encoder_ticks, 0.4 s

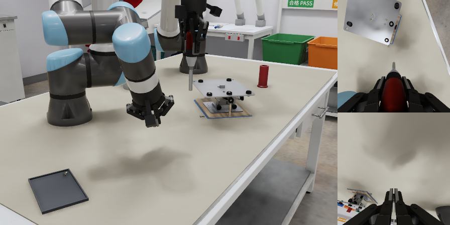R joints -38 5 125 101 72 8, 437 -448 89, -17 52 -84, -79 -57 -20, 3. L joints 50 35 57 92 90 112, 425 -235 257, -1 0 -100, 88 -47 -1, 38. Camera 962 -1166 433, -52 78 -34, 83 56 0
1617,2101,3468,3198,2862,2145,3,2622,2450,2691,3093,3067,3327,38

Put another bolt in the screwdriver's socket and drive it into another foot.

1710,2161,3446,3077,2746,2252,0,2621,2449,2690,3091,3066,3326,28
